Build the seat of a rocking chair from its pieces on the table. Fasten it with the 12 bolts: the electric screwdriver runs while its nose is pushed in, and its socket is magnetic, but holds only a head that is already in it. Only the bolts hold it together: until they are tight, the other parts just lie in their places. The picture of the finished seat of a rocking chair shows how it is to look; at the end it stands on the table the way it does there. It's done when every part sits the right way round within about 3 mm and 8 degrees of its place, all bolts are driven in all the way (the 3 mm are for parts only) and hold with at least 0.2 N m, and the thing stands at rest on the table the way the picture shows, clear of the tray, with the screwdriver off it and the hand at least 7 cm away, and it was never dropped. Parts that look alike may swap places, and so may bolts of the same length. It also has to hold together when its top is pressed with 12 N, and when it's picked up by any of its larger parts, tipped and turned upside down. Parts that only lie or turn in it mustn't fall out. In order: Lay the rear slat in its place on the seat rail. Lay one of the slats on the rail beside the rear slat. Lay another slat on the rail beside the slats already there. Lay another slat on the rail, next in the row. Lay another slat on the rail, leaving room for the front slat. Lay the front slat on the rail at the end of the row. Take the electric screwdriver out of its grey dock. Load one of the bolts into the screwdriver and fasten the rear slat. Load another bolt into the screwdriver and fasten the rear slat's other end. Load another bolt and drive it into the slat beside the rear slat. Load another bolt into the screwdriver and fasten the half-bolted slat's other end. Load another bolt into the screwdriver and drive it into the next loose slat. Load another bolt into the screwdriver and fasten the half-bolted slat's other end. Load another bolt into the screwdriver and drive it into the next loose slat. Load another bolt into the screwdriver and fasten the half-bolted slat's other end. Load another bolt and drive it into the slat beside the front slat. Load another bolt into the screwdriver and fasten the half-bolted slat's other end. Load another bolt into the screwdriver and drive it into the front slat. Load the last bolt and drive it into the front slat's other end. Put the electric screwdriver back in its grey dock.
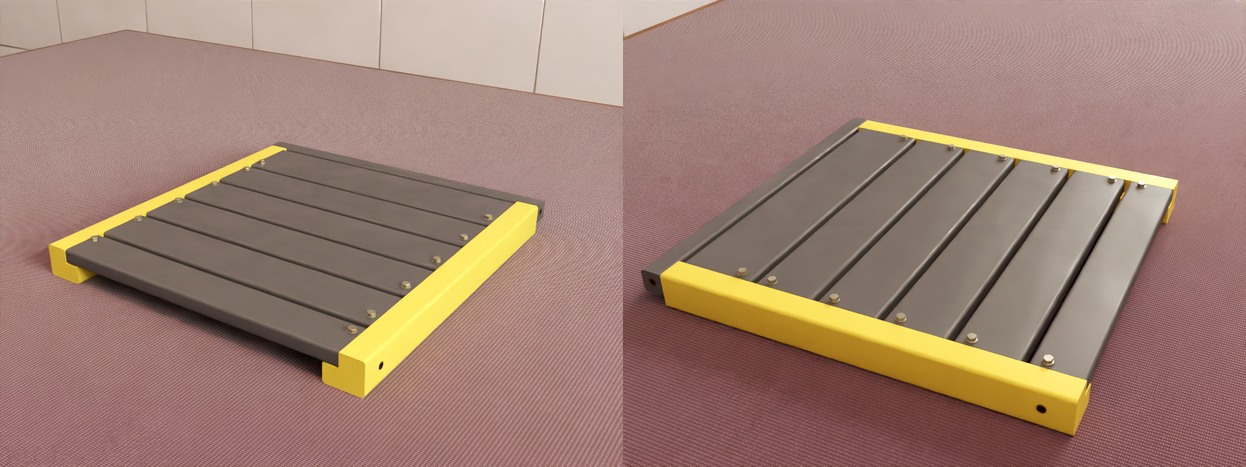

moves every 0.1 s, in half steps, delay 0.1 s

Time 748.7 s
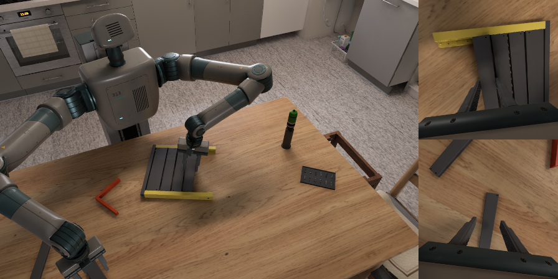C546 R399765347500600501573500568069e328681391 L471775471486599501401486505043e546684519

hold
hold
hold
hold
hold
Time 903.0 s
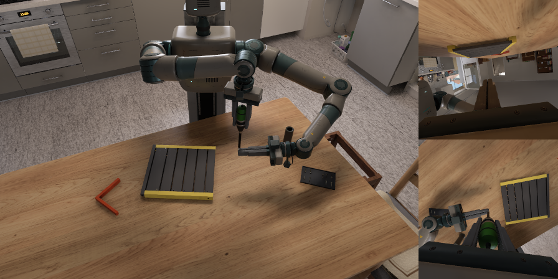C546 R525704467500600500407500537037e445654492 L524742467401511502498500400002e637711533

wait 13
L502494504
L504490504
L502488504
L500490502
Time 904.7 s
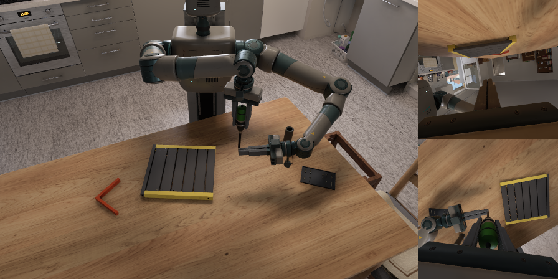C546 R525704467500600500407500537037e445654492 L524741467401511502498500400002e637711533

L498492502
L498492502
L498490504
L498488504
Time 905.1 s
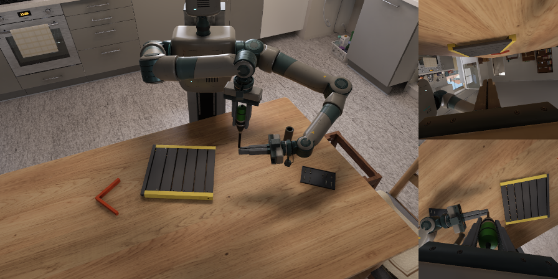C546 R525704467500600500407500537037e445654492 L524740467401511502498500400002e637710533

L498488504
L496486504
R498500502500500500500 L496484502
L496482502
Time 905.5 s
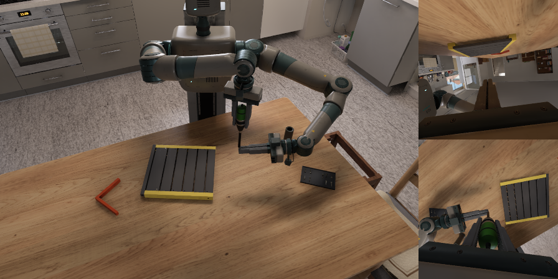C546 R525703467500600500407500537037e445653492 L524738467401511502498500400002e638709534

L498482502
L498484502
L498486502
hold
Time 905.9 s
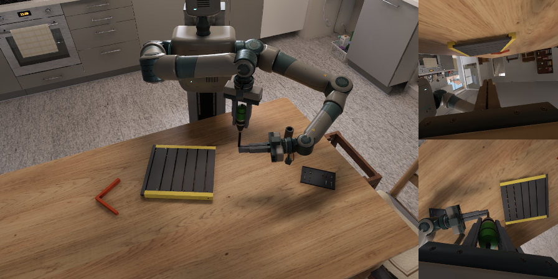C546 R524703467500600500407500537037e445653492 L524737467401512502498500400001e638709534

R500504504 L498494502
L498498502
L498502502
L498506502
